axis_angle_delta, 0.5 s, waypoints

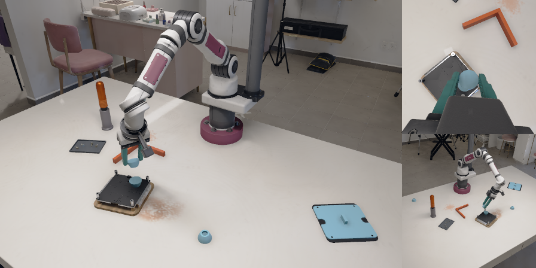R 429 -66 874, -20 -35 -92, -88 48 1, 37. Camera 973 529 1455, -71 -46 -53, -54 84 0

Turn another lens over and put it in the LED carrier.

position: 3.0 -3.7 -3.9; rotation: -0.89 0.45 0.04 18.1; gripper: 3.1
